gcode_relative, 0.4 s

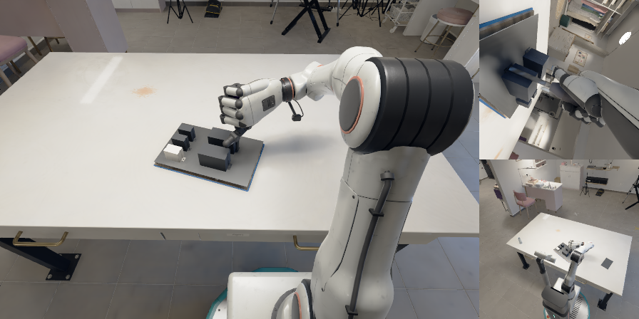R 577 227 161, 42 87 -25, -89 45 4, 0, tips 93 135 113, 30 50 105, 8 47 83, -16 49 84, -40 55 68. Base. Head 0 50. Camera 18 156 592, 64 0 -77, 0 -100 0

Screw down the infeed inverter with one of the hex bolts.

G91 G1 X0.8 Y0.4 Z-0.4
